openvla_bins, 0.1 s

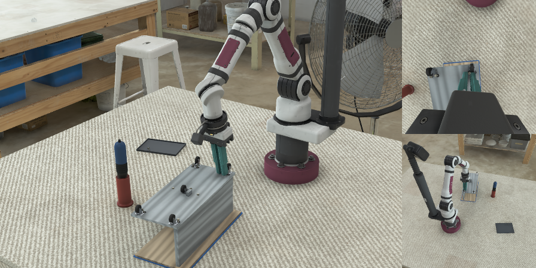R 57 96 1609, 14 83 54, 77 25 -59, 6. Camera 887, -3 -91 -41

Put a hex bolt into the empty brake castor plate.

128 128 128 128 135 131 12
